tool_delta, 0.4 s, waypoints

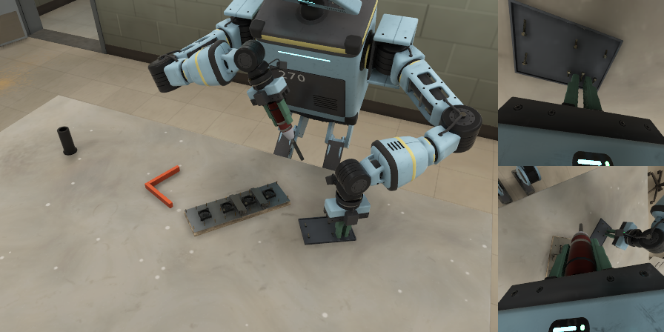R 94 677 1024, 46 86 -21, 71 -50 -51, 36. L 259 902 793, 1 100 0, 98 -1 17, 10. Base. Camera 921, 0 64 77, 100 0 0

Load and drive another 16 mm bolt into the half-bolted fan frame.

R500500499500500500490 L500500504 B500500500
